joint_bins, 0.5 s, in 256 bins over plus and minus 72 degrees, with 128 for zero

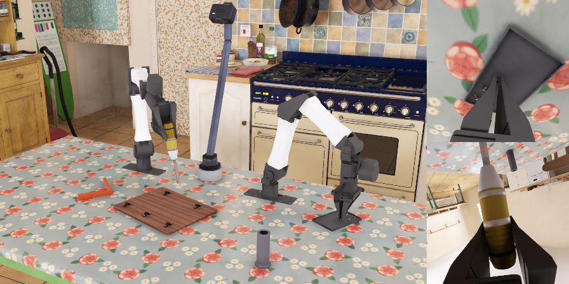R joints 48 -11 105 17 83 3, 331 33 1038, 53 77 -35, -80 59 9, 36. L joints -80 13 113 55 92 92, 150 602 783, -4 0 -100, -13 -99 1, 6. Camera 1764 1012 1600, -83 -47 -32, -49 87 -1

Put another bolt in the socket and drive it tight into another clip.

128 128 128 128 128 128 89 129 129 130 124 128 104 14
